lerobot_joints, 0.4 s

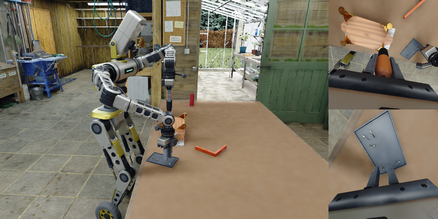R joints 78 49 -102 73 -91 67 41, 504 -340 41, 0 1 -100, 29 96 1, 22. L joints 114 -6 -106 73 -61 80 90, 423 -96 275, 0 0 -100, 29 -96 1, 34. Torso joints 413. Base. Camera 850 -1301 646, -34 88 -32, 93 36 0
{"right_j1.pos": 78.0, "right_j2.pos": 49.4, "right_j3.pos": -102.0, "right_j4.pos": 73.2, "right_j5.pos": -91.4, "right_j6.pos": 67.3, "right_j7.pos": 41.5, "right_grip.pos": 20, "left_j1.pos": 114.0, "left_j2.pos": -5.9, "left_j3.pos": -106.4, "left_j4.pos": 72.9, "left_j5.pos": -61.4, "left_j6.pos": 80.3, "left_j7.pos": 89.7, "left_grip.pos": 31, "t1.pos": 413.3, "forward.pos": 0.0, "left.pos": 0.0, "turn_left.pos": 0.0}

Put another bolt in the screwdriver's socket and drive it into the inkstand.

{"right_j1.pos": 78.1, "right_j2.pos": 49.4, "right_j3.pos": -102.0, "right_j4.pos": 73.3, "right_j5.pos": -91.4, "right_j6.pos": 67.3, "right_j7.pos": 41.5, "right_grip.pos": 20, "left_j1.pos": 113.5, "left_j2.pos": -5.9, "left_j3.pos": -106.7, "left_j4.pos": 73.3, "left_j5.pos": -61.8, "left_j6.pos": 79.6, "left_j7.pos": 90.0, "left_grip.pos": 22, "t1.pos": 413.4, "forward.pos": 0.0, "left.pos": 0.0, "turn_left.pos": 0.0}
